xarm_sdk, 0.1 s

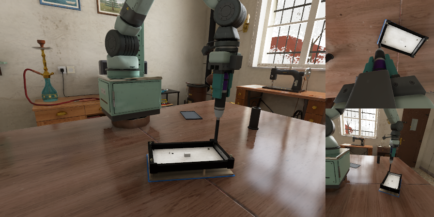R 452 120 215, -1 0 -100, 8 -100 0, 32. Camera 793 -322 307, -81 53 -27, 54 84 2
arm.set_servo_cartesian([451.6, 119.8, 214.8, -180.0, 0.3, 4.4])
arm.set_gripper_position(292)

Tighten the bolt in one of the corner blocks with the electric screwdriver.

arm.set_servo_cartesian([450.6, 120.2, 210.8, -180.1, 0.3, 4.3])
arm.set_gripper_position(201)
